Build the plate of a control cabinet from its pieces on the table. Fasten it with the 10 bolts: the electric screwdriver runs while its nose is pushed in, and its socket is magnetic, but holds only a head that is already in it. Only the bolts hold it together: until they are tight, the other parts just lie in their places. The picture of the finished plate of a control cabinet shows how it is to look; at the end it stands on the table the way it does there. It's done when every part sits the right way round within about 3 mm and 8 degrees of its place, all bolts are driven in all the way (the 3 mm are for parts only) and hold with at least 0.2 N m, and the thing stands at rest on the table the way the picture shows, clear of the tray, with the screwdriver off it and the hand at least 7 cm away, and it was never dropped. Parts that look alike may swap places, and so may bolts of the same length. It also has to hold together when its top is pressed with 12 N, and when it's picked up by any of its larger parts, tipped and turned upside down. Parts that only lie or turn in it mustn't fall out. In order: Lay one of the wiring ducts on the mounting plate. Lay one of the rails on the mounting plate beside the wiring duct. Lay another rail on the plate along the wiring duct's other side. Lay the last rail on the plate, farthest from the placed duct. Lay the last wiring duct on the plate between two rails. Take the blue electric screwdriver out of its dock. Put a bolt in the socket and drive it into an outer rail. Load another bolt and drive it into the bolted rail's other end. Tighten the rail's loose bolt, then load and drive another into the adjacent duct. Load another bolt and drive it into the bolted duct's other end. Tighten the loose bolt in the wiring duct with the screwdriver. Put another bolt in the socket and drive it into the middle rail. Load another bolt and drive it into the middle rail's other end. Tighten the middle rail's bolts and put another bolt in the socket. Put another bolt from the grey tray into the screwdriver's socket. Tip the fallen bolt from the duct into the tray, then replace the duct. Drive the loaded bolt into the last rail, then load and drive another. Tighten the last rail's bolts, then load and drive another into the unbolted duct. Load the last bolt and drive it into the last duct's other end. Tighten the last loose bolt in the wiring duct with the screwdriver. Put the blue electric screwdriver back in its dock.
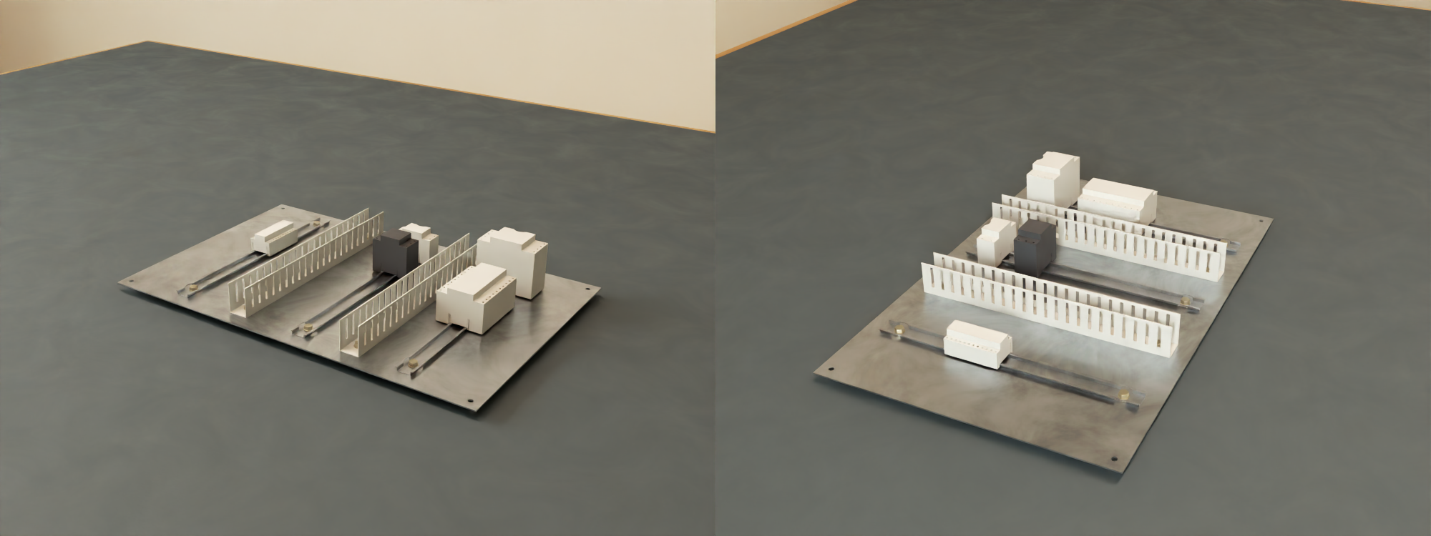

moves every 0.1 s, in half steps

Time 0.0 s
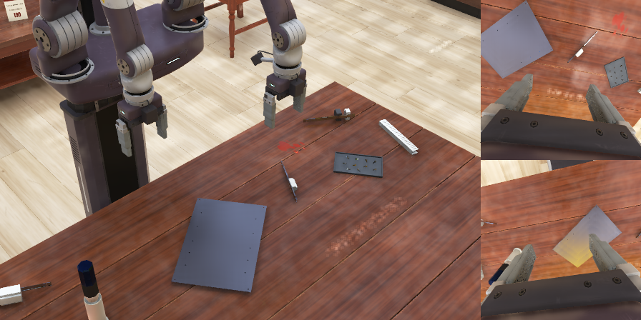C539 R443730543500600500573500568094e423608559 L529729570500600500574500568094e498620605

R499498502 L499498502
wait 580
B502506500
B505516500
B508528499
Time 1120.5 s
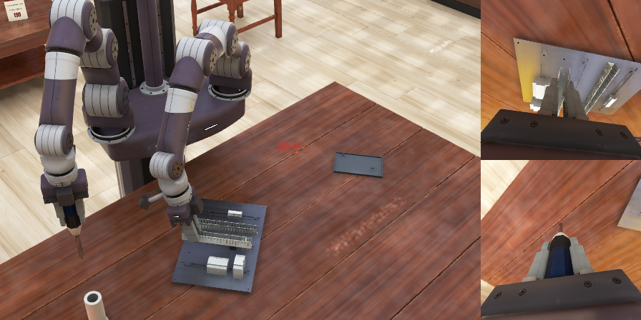C539 R405753501500600500597500523032e411653555 L473787520525597495516501599015e474687573

hold
hold
hold
hold
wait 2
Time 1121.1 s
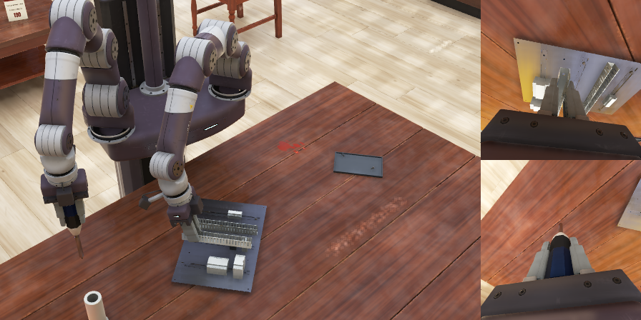C539 R405753501500600500597500523032e411653555 L473787520525597495516501599015e474687573

hold
hold
hold
hold
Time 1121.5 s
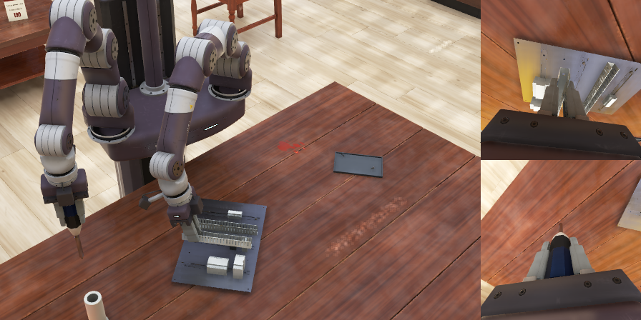C539 R405753501500600500597500523032e411653555 L473787520525597495516501599015e474687573

hold
hold
hold
hold
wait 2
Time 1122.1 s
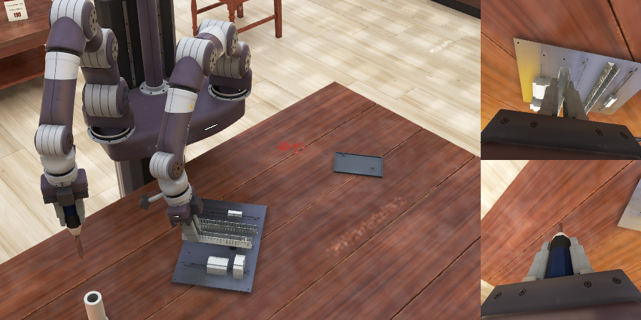C539 R405753501500600500597500523032e411653555 L473787520525597495516501599015e474687573

hold
hold
hold
hold
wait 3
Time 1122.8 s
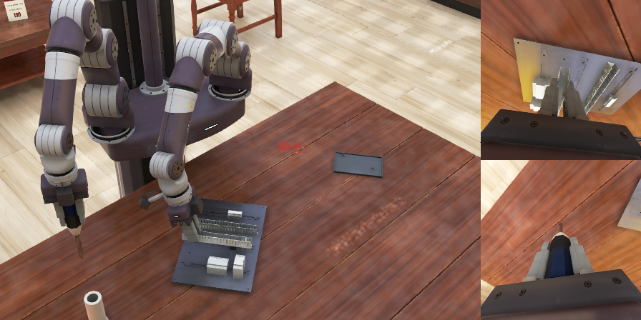C539 R405753501500600500597500523032e411653555 L473787520525597495516501599015e474687573

hold
hold
hold
hold
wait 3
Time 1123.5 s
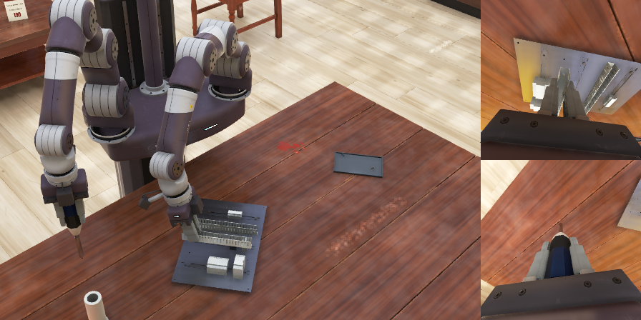C539 R405753501500600500597500523032e411653555 L473787520525597495516501599015e474687573

hold
hold
hold
hold
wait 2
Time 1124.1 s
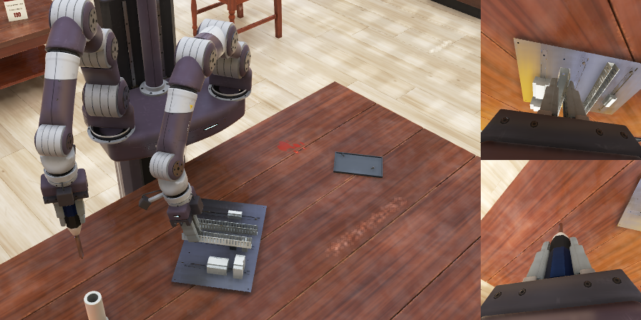C539 R405753501500600500597500523032e411653555 L473787520525597495516501599015e474687573

hold
hold
hold
hold
hold
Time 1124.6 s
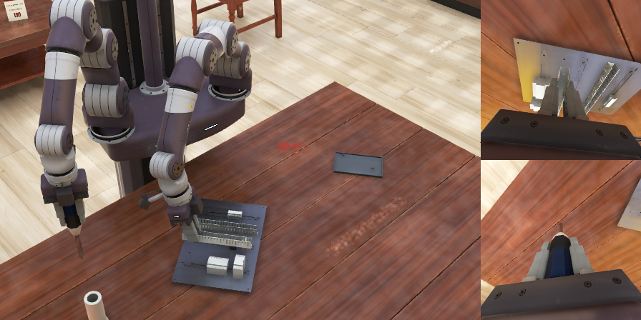C539 R405753501500600500597500523032e411653555 L473787520525597495516501599015e474687573

hold
hold
hold
hold
hold
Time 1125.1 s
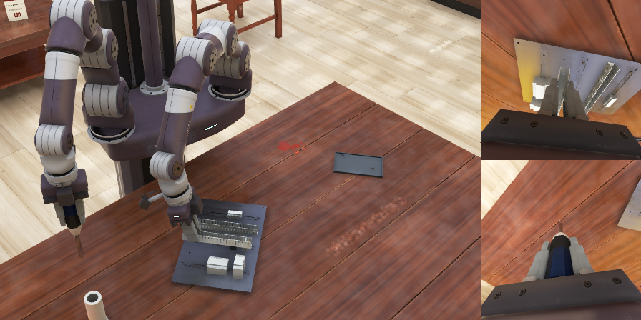C539 R405753501500600500597500523032e411653555 L473787520525597495516501599015e474687573

hold
hold
hold
hold
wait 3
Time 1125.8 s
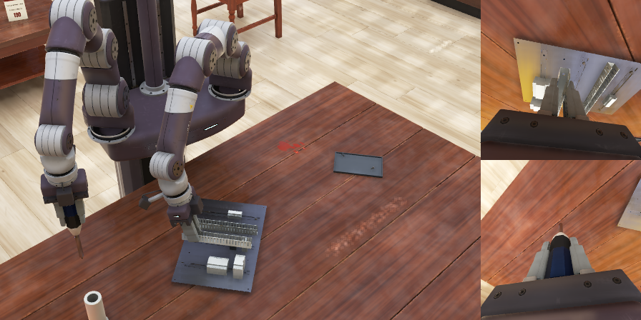C539 R405753501500600500597500523032e411653555 L473787520525597495516501599015e474687573

hold
hold
hold
hold
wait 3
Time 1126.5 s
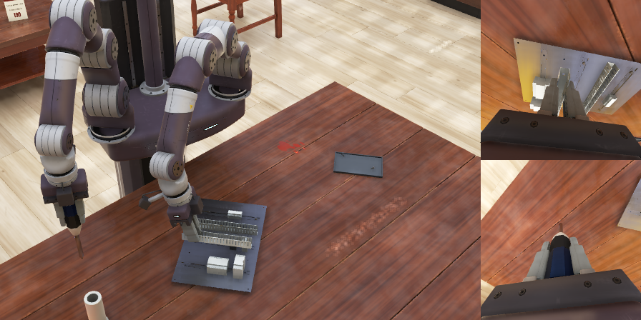C539 R405753501500600500597500523032e411653555 L473787520525597495516501599015e474687573

hold
hold
hold
hold
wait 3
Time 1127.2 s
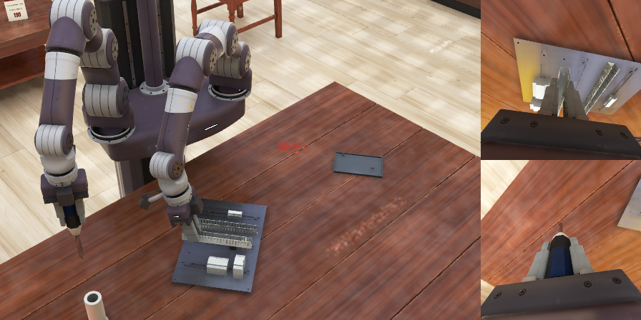C539 R405753501500600500597500523032e411653555 L473787520525597495516501599015e474687573

hold
hold
hold
hold
hold
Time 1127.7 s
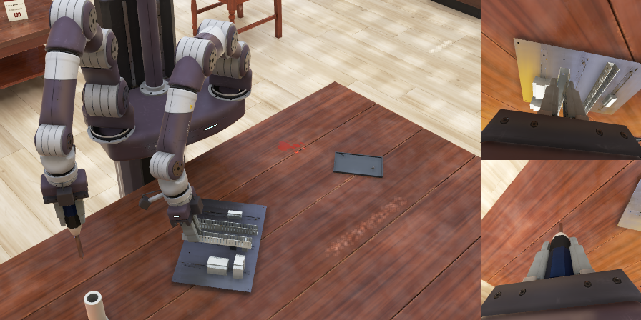C539 R405753501500600500597500523032e411653555 L473787520525597495516501599015e474687573

hold
hold
hold
hold
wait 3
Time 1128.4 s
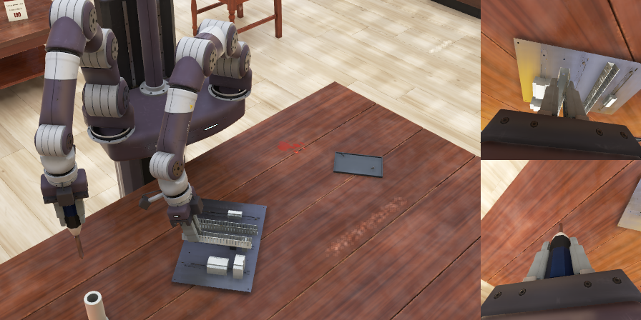C539 R405753501500600500597500523032e411653555 L473787520525597495516501599015e474687573

hold
L504496505500498500500
L513494509498494499500
L525492516497488501500
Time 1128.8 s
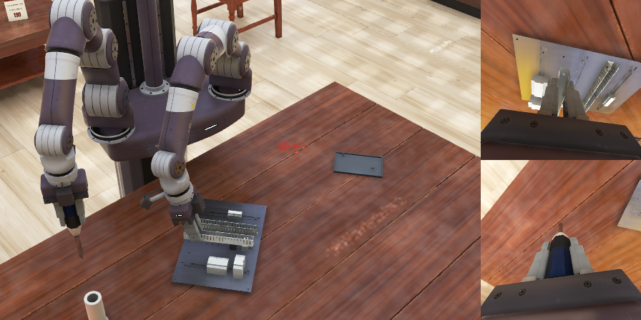C539 R405753500500600500597500523032e411653555 L474787520525597495514501599015e475686574

L543488526496478503500
L560484533495470504500
L571482537495466504500
L576482540495464504500
